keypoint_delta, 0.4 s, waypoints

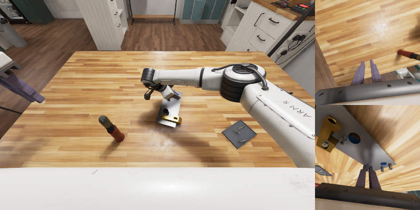R 119 488 403, 59 77 24, -38 1 92, 11. L -442 298 238, 0 100 0, 99 0 -14, 20. Base. Head 0 55. Camera 530, 0 82 57, 100 0 0

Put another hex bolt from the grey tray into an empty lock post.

R501501501506500486495500513 L500501500 B500500500
